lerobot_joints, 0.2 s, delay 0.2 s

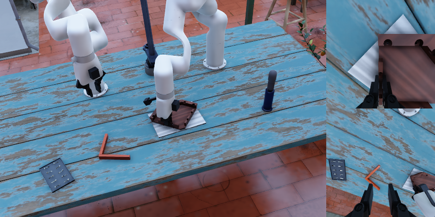R joints 29 -32 -24 138 -13 72 167, 389 -329 261, 0 0 -100, -42 91 0, 31. L joints 68 31 -26 111 19 42 81, 448 -48 45, 1 0 -100, -76 65 -1, 6. Camera 1536 -289 1113, -73 15 -67, 27 96 -7
{"right_j1.pos": 29.5, "right_j2.pos": -31.8, "right_j3.pos": -24.4, "right_j4.pos": 137.9, "right_j5.pos": -13.0, "right_j6.pos": 72.1, "right_j7.pos": 167.4, "right_grip.pos": 35, "left_j1.pos": 68.5, "left_j2.pos": 30.7, "left_j3.pos": -25.9, "left_j4.pos": 111.3, "left_j5.pos": 18.9, "left_j6.pos": 41.9, "left_j7.pos": 80.8, "left_grip.pos": 7}

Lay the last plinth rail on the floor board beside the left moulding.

{"right_j1.pos": 29.5, "right_j2.pos": -31.8, "right_j3.pos": -24.3, "right_j4.pos": 138.0, "right_j5.pos": -13.1, "right_j6.pos": 72.1, "right_j7.pos": 167.4, "right_grip.pos": 35, "left_j1.pos": 68.5, "left_j2.pos": 30.7, "left_j3.pos": -25.9, "left_j4.pos": 111.3, "left_j5.pos": 18.9, "left_j6.pos": 41.9, "left_j7.pos": 80.8, "left_grip.pos": 19}
